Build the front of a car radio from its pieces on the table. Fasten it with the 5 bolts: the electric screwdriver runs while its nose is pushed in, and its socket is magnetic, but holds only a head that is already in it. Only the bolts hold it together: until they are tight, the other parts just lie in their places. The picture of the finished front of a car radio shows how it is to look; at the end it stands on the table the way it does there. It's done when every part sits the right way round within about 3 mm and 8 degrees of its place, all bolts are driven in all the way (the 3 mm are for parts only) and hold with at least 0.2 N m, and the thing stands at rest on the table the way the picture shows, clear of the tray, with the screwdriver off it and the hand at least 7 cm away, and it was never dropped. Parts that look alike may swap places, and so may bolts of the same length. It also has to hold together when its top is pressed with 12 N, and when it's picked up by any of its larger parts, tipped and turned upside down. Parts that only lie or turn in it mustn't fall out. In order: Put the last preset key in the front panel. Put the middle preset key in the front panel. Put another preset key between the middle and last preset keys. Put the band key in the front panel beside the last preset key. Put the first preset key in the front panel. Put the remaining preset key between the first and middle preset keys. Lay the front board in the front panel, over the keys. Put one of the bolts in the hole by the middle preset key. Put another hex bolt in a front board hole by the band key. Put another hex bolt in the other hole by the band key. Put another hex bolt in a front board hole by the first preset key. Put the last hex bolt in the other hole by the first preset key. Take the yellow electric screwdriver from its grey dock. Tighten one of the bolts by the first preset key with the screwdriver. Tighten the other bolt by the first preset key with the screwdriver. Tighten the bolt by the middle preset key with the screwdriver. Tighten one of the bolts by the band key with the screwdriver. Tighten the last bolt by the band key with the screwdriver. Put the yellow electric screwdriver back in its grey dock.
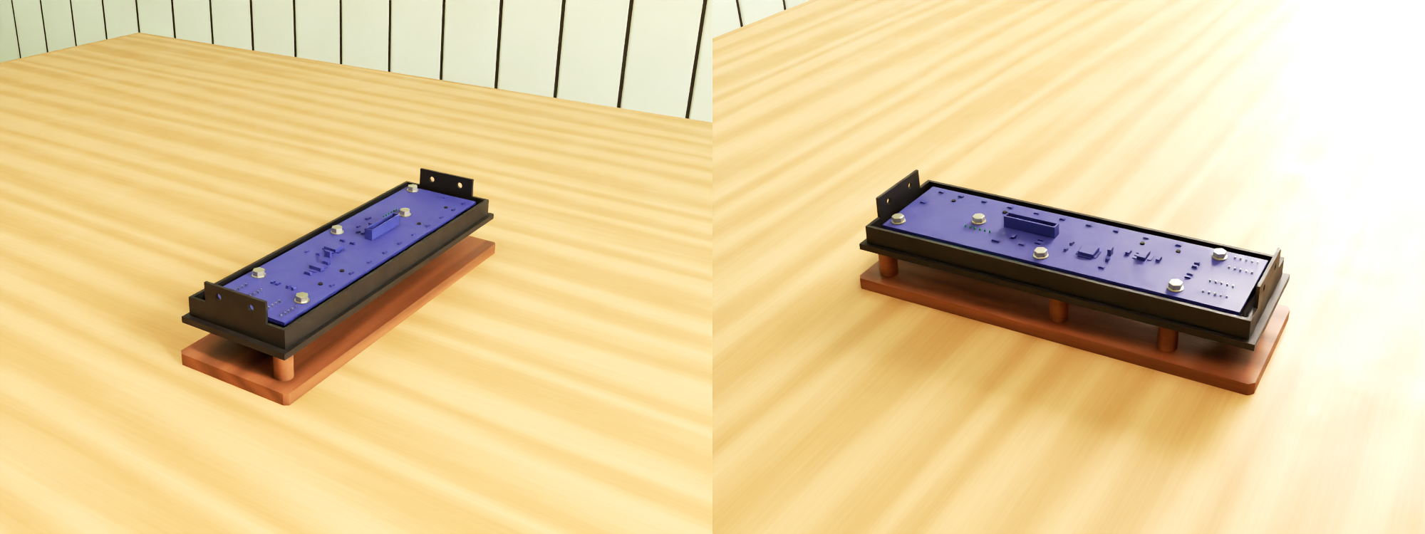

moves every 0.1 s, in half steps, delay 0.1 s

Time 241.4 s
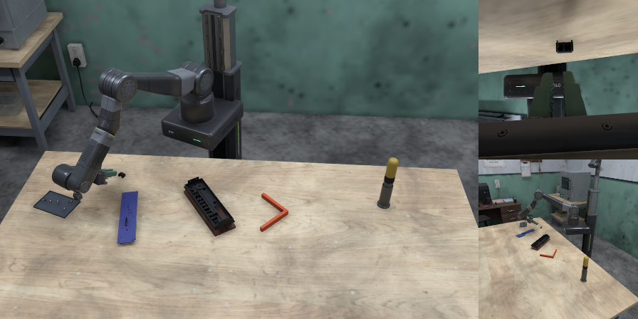C540 R376826627548552571416503555011e397728627

R509528508
R507524510
R506516508500500500500
R504508505
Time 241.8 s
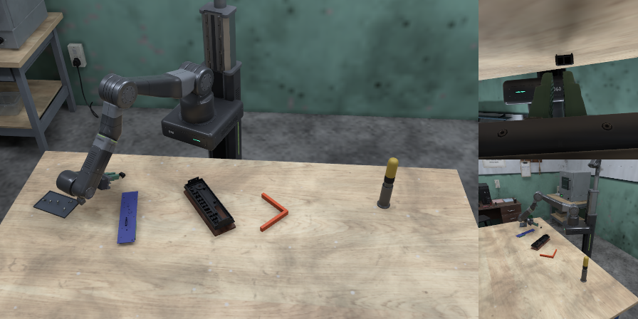C540 R377832628547550573416499555011e397732625

hold
hold
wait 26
R502500503
R505508506500502500500
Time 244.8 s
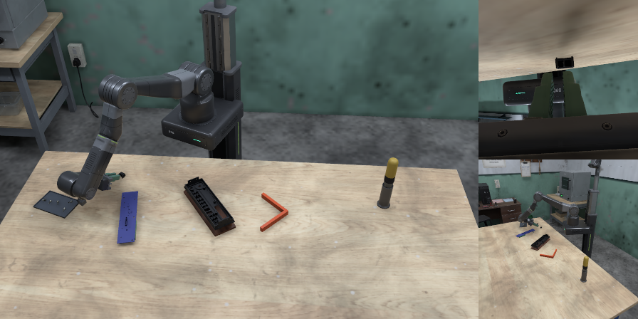C540 R378833629547550573416499555011e397733625

R507514510
R510516513
R510512513
R510510513
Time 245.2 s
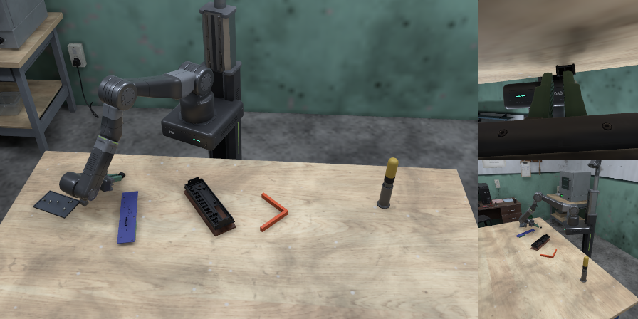C540 R379836631548550572417499555011e396734625

R510508513
R510504513
R507502510
R506500508
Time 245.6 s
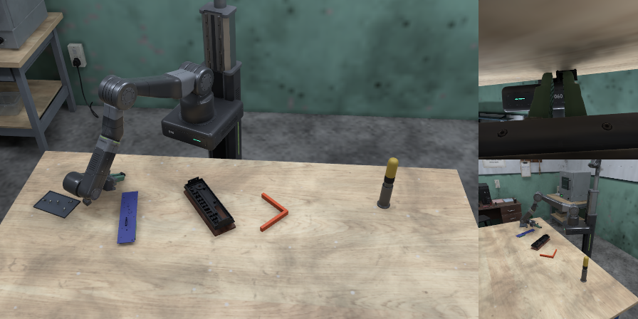C540 R381837633548550572417499555011e396734625

R505498506
hold
hold
R501500502500500500489
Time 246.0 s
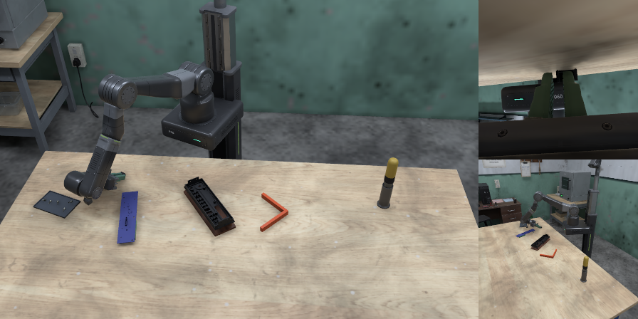C540 R381837634548550572417499555011e397733625

hold
hold
hold
hold
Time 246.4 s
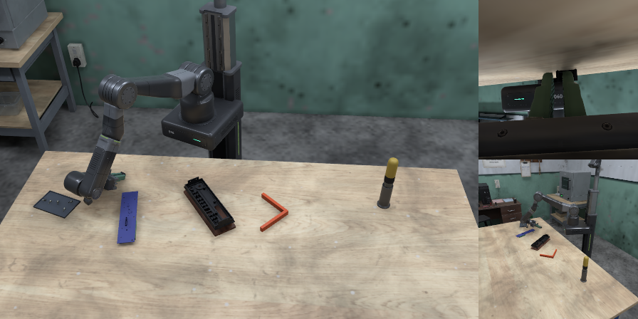C540 R381837634548550572417499555001e397733625

hold
hold
R501496502
R501494502
R501488502
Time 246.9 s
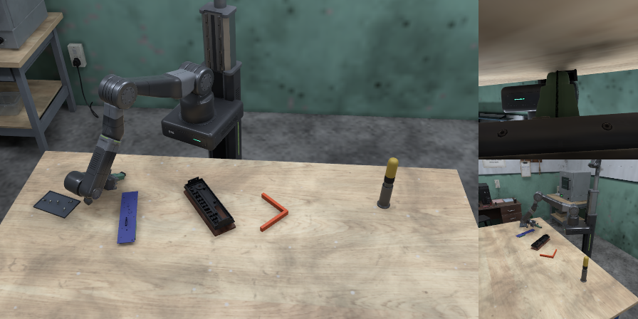C540 R381837634548550572417499555000e397733625

R501482502
R501484502
hold
hold
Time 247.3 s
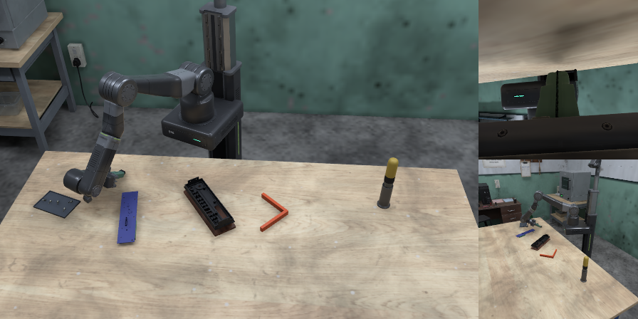C540 R381834634548550572417499555000e397731626

hold
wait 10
R500492500
R500482500
R506470498497500500500
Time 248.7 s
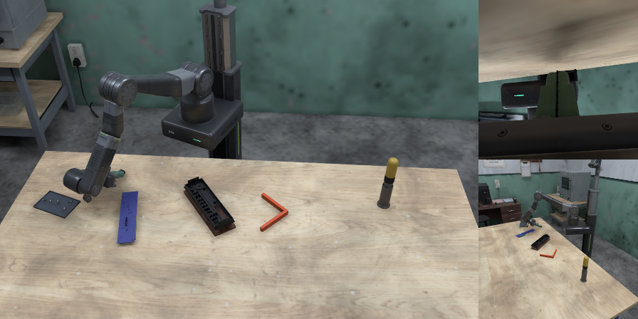C540 R381834634548550572417499555000e397730626

R512460496494498499500
R523456488484496499500
R542464479473492498500
R554470472468490497500
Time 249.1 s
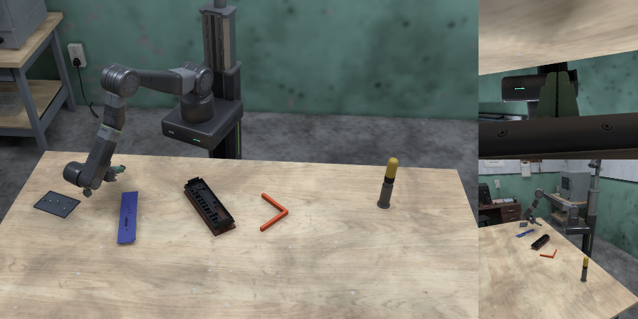C540 R384826633547554570416503554000e401722629

R556476468465488496500
R555478467463488497500
R555478467463488497500
R558480467463488497500
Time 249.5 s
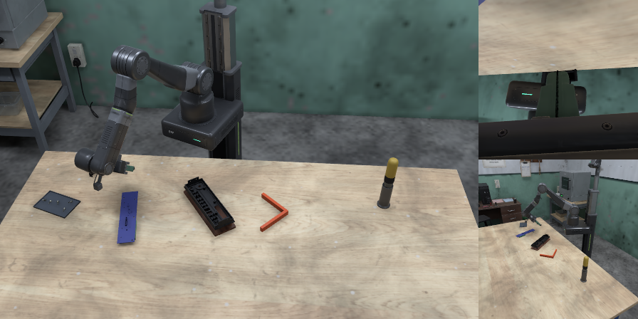C540 R395821626543569558412518544000e411707632

R559482466463488497500
R559484466464488499500
R557486465464486499500
R557486465464486499500
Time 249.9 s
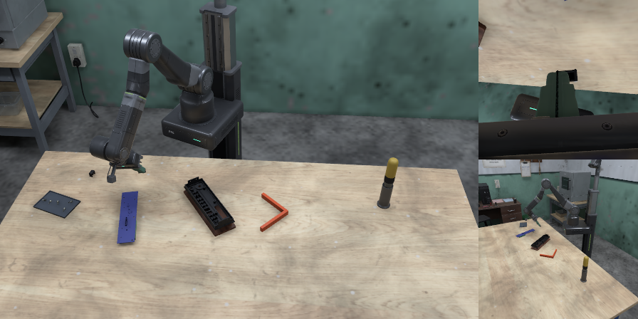C540 R408817618539583541409529529000e422695638

R558486467464486499500
R559486466464486499500
R563488463466486501500
R563490463464484502500
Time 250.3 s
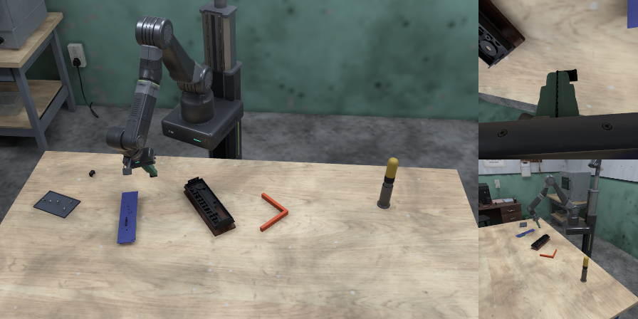C540 R421815610536591522407535510000e432687644

R564490465464484502500
R565492464465484503500
R565494459465484503500
R566496458465484503500
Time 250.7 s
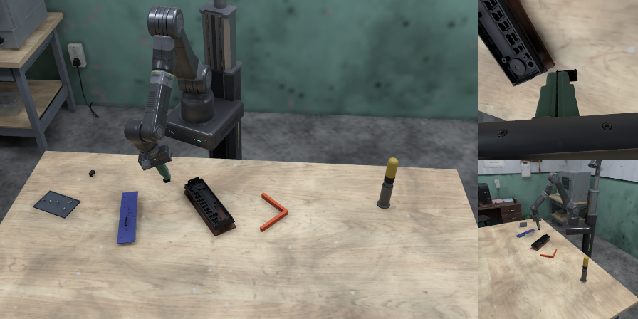C540 R435813602532595501406532489000e441681649

R569498459466484505500
R573500458468482507500
R576502458466482508500
R576504458466484508500
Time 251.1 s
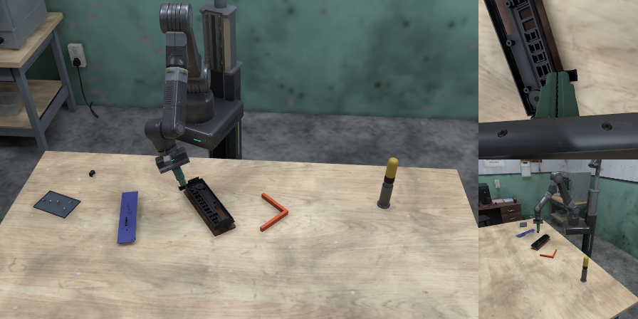C540 R450813592530594482407523470000e450679651

R578506457467484510500
R572512459470484510500
R563518463474486509500
R545526474480492507500
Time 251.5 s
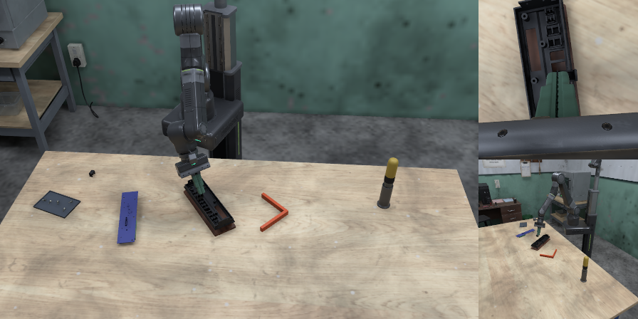C540 R467815583526589463411507455000e460680649

R523532488490496503500
R506530498496498501500
R497520500
R498510501
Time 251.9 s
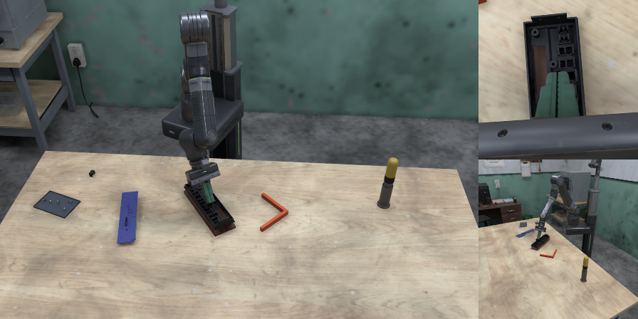C540 R473822579525586456413500451000e464685643

hold
R500500503
hold
hold
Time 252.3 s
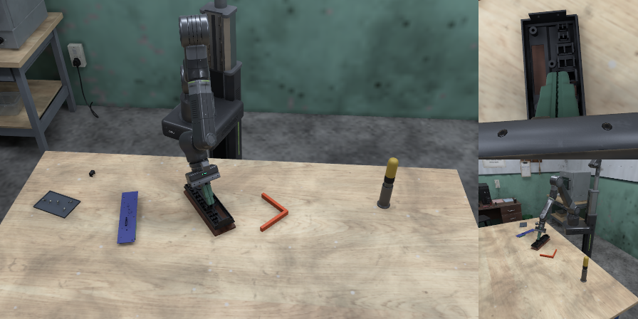C540 R473823579525586456413500451000e464686642

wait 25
R498500501
R498504501
R498506501
R500508503
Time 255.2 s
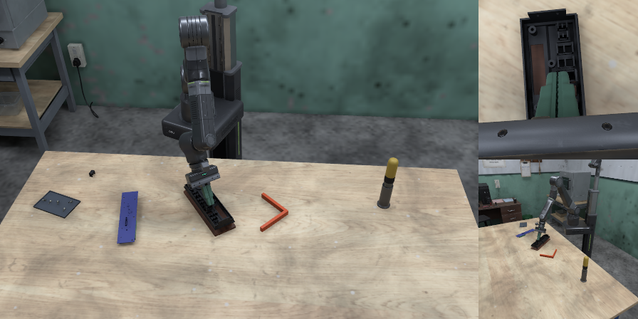C540 R473824578525586456413500451000e463687641

R500508503
R500506503
R497506502
R497506502
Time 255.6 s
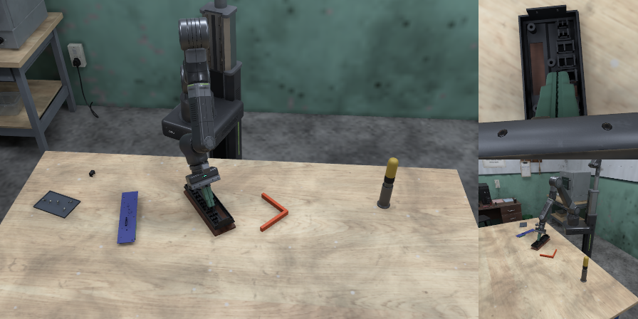C540 R473826579525586456413500451000e463688640

R498506501
R500506503
R500506503
R498506501
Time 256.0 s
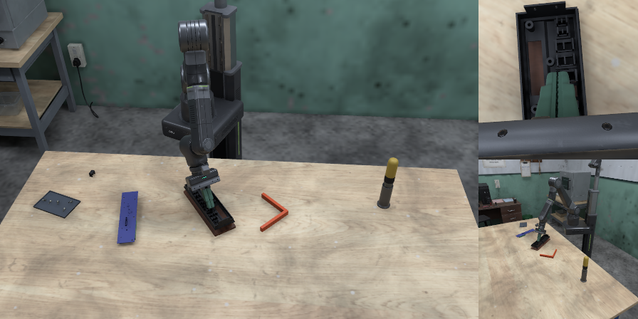C540 R473828579525586456413500451000e463689638

R498506501
R500506503
R500506503
R500506503
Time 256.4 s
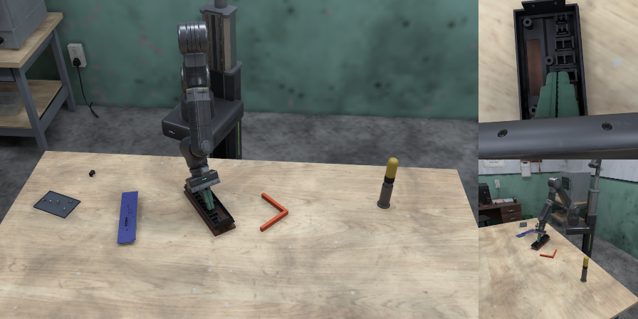C540 R473830578525586456413500451000e463690637

hold
hold
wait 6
R498498501500500500514
R498498501500500500509
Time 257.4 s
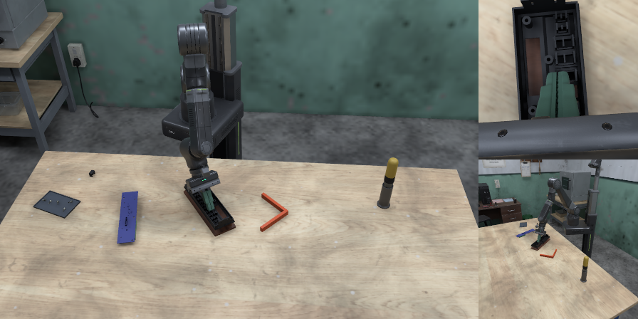C540 R473830578525586456413500451000e463691636

hold
hold
hold
hold
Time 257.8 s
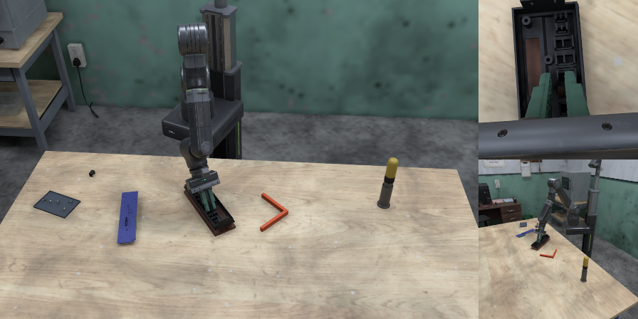C540 R472830578525586456413500451010e463691636

hold
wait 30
R500494503
R500484503
R498470504
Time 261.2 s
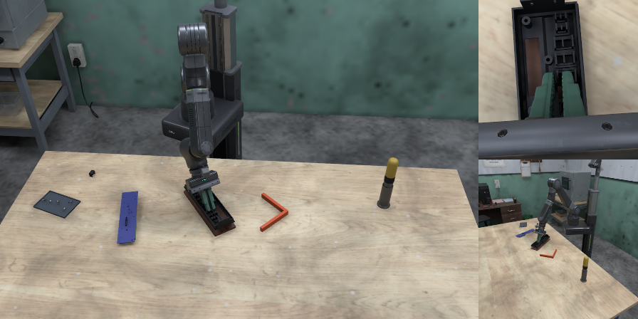C540 R472830578525586456413500451009e463691636

R496458505
R480456513500504500500
R458458521503508500504
R433466530504512502500
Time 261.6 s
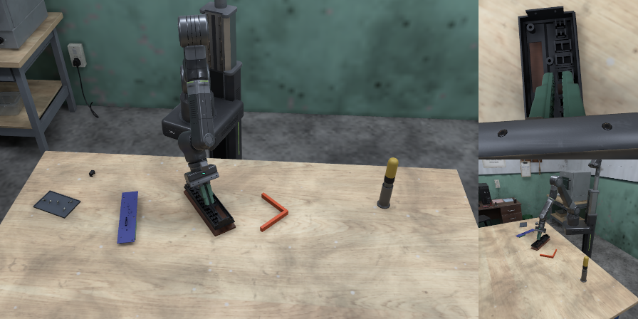C540 R471823580524586456412500452009e462685643

R414474539506516501507
R405482546507520502500
R405484546507520502510
R406488545507520502500
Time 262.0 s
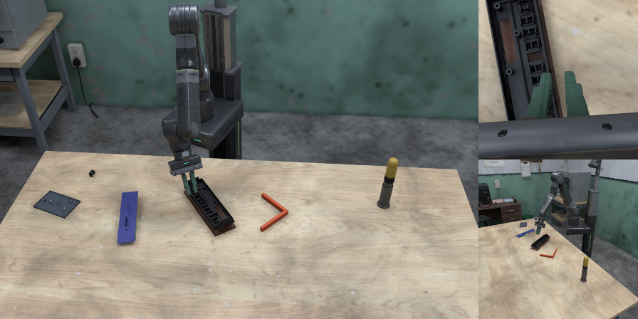C540 R453817587518588457407501462016e455679650

R405492543507522502503
R403494545506524501500
R402496546507524500503
R402498546508524501500
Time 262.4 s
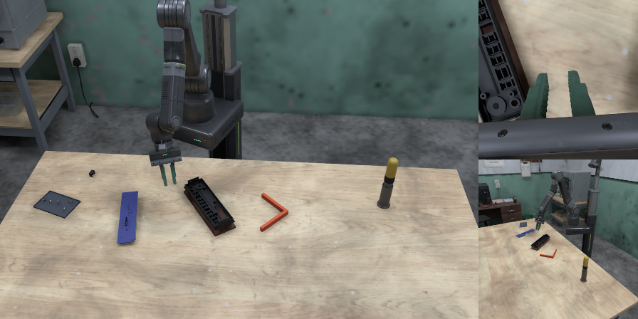C540 R433815597511590459402502478022e445676656

R406502548508524501503
R406506548507526502500
R403508545507526502503
R402508543508524501500
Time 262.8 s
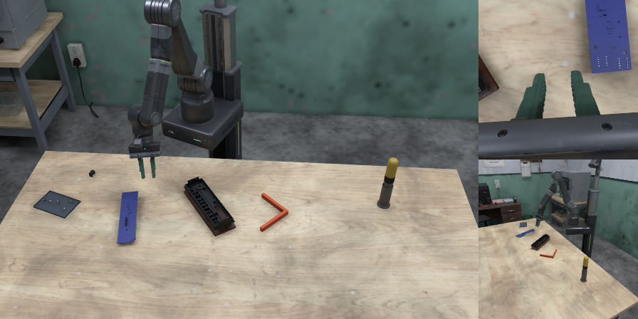C540 R412815607504593462400503496028e436676659

R405510543507524500503
R406516545507526500500
R403520545507526502500
R403520545507524502500
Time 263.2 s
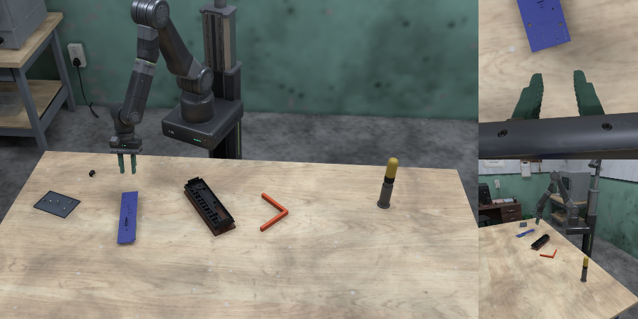C540 R391817616498595467401503515034e425678661

R405520546507524500505
R409522545507522500500
R416524545506520501500
R435522536504516502500
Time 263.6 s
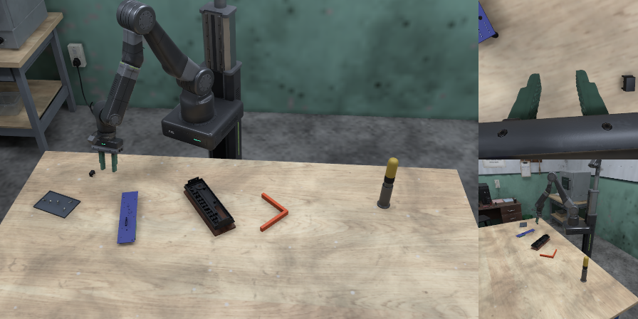C540 R370822626493596473405502532039e412683661

R455516523504512502500
R478508511
R495500504501502502504
R501498502
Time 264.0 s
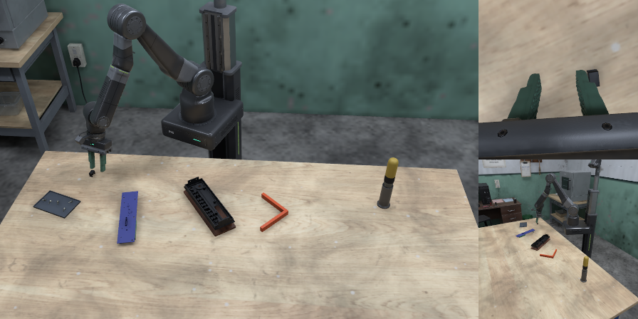C540 R359826631490597476409501541039e405686662

hold
R503500500500500500497
hold
hold
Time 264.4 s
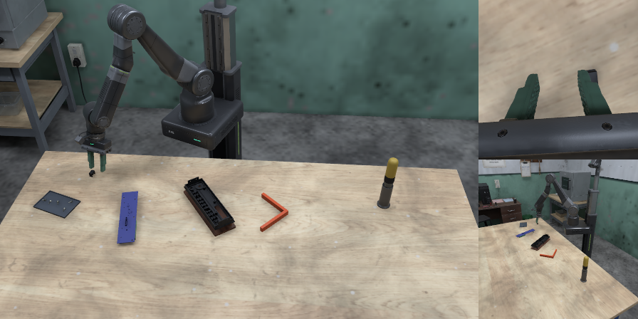C540 R359826631490597477409500541043e405686662

R501498502
hold
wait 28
R501498502500504497500
R500500503500510493500
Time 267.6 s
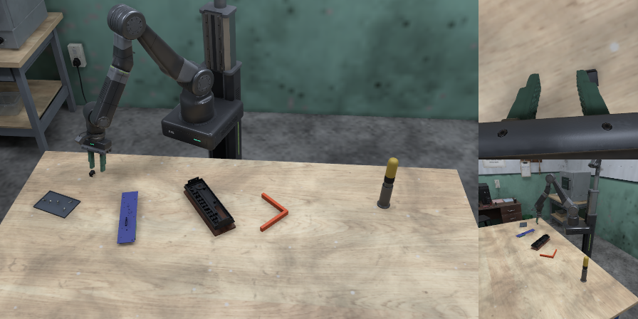C540 R359826631490597477409500541040e405686662

R495500504500518487500
R494500505502524483500
R495500506503526480500
R495500506502528479500
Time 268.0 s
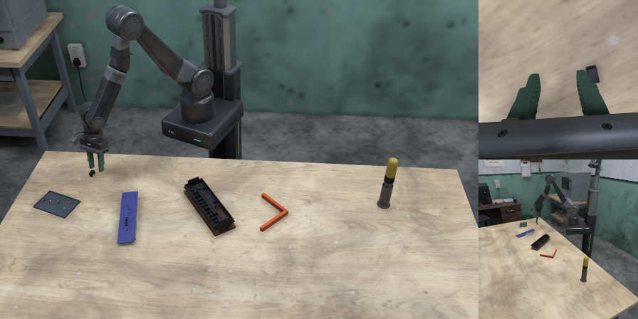C540 R358826632496598479415508552040e403687662

R495500506502530476500
R493502508503528478500
R494502505503528478500
R495500506505528476500
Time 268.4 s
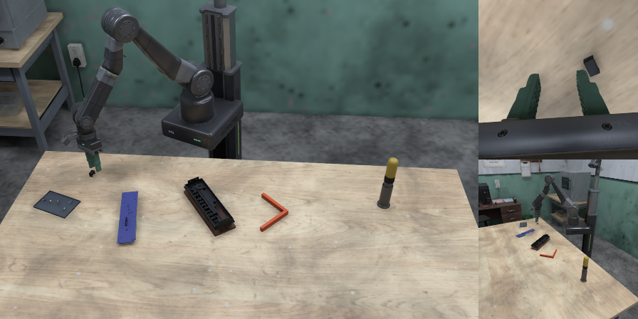C540 R356827633508598480430520569040e398690663

R495500506505528476500
R495500506505528476500
R495500506505528476500
R495502506506526475500
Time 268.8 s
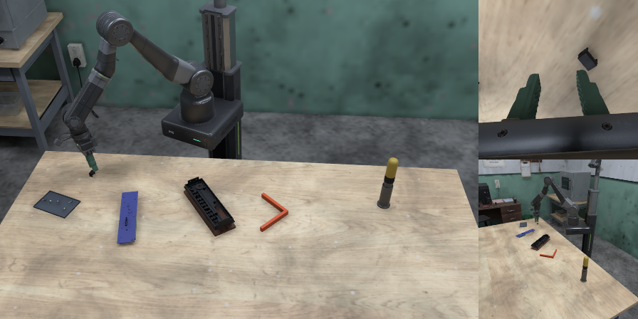C540 R355827634521596481451528583040e393694664

R495502506505526474500
R494504505505526474500
R492504506508526474500
R495504506508524474500
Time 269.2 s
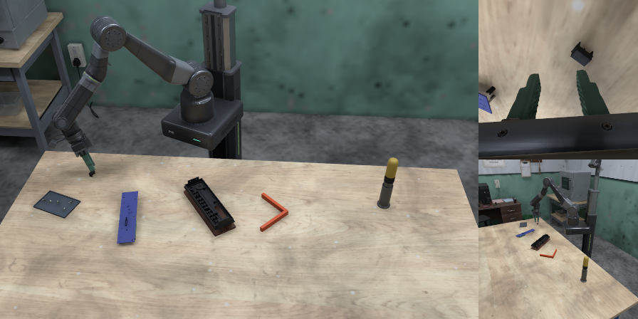C540 R353828635536591479475531592040e386699665

R495502506508524474500
R495502506510522473503
R495504506508522471500
R495504506510522470500
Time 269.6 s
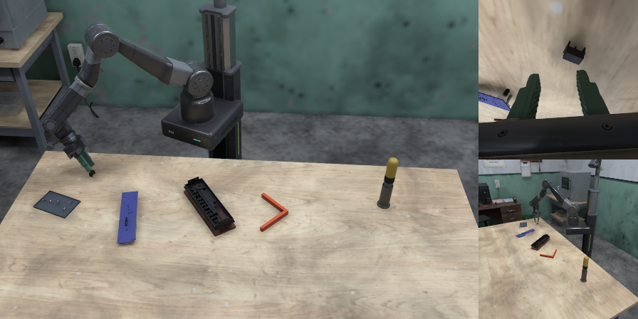C540 R351829636550584478498527596040e379706665

R493504508511520472500
R493504508511518472503
R495506506510518470496
R495506506512516469500
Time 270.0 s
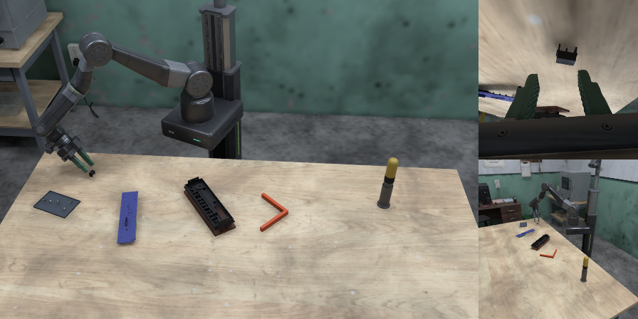C540 R349830638564573475518517597043e371715667

R493504508513514470500
R494502505511512474506
R498502504507508482500
R500502503504504489500
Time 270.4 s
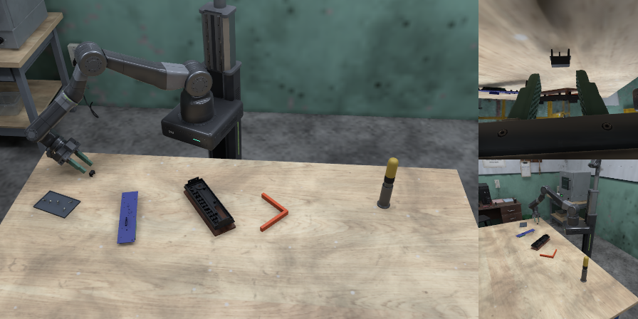C540 R348831639576560474530503595039e365725668

hold
hold
hold
hold
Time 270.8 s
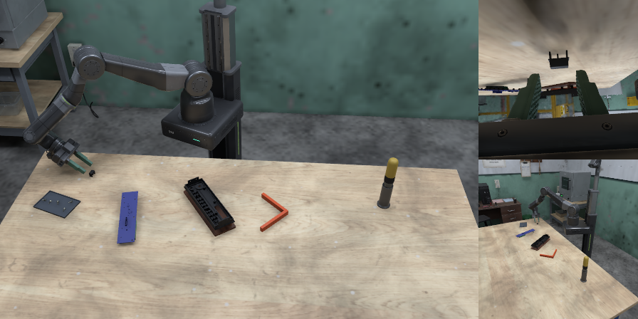C540 R347831639578557474532500595039e363728668

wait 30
R503500500
R504502502
R506508501
R508514501500502500500
R510518500
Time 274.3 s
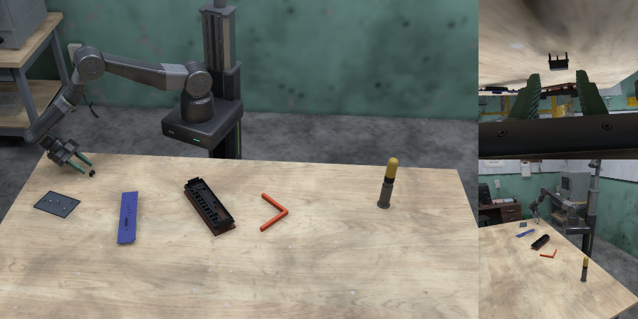C540 R348832639578557474532500595039e363728668

R508520501
R507516500
R506508501
R506502501
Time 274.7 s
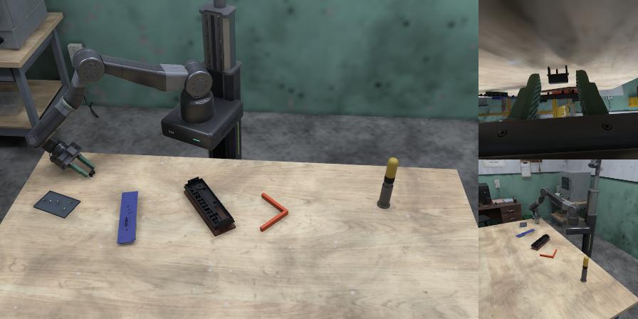C540 R349836639578557473533500594039e363731667

hold
hold
R500498500498502501461
hold
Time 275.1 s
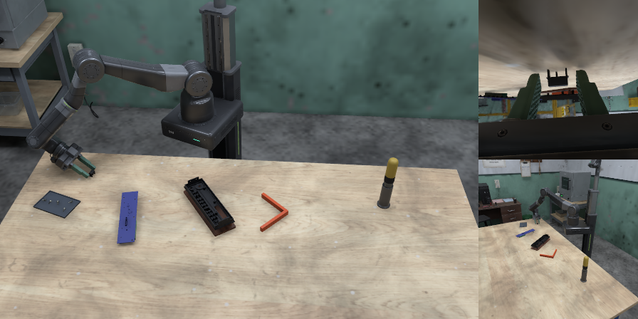C540 R349837639578557473533500594039e363731667

R501498502500500500500
hold
R503500500
hold
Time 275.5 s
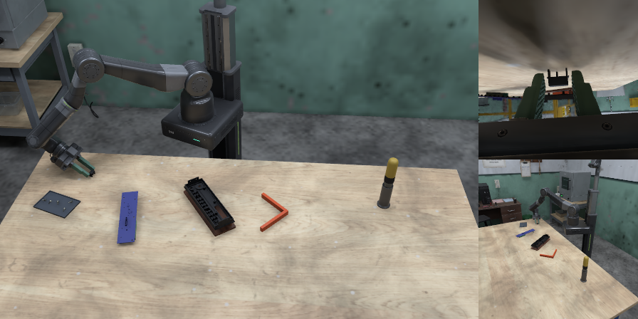C540 R349837639578557472533500594024e362731667

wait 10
R503498500
R503494500
R503488500498500501500
R503482500494498505500
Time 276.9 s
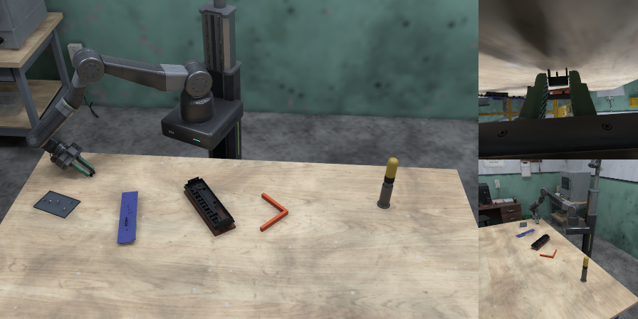C540 R349836639578557472533500594024e362731667

R503480500486496508500
R502484499480494513500
R500490500473492518500
R501492502470492520500
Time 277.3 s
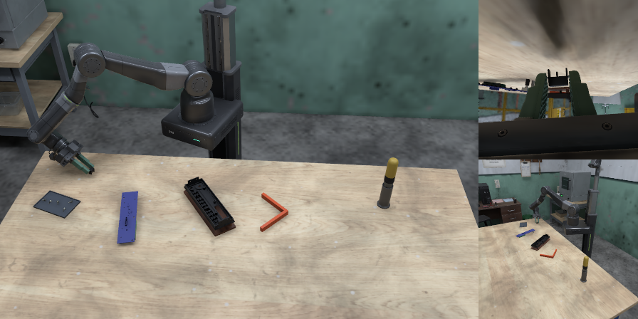C540 R349833639574559468530514594024e364726669

R504492502470490520500
R504492502471490522500
R503494500472490523500
R503494500474490525500
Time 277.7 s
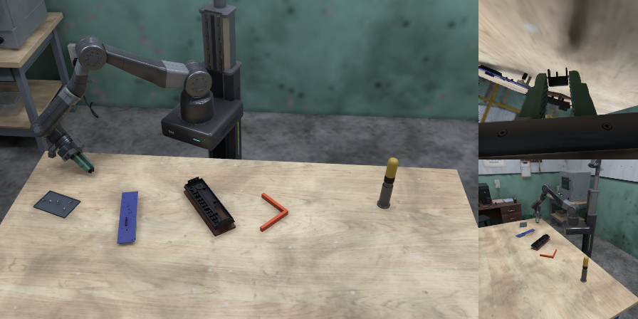C540 R349832639567562459519539590024e365721672

R502494499474488525500
R500494500475488526500
R501494502476488528500
R503494500478488527500
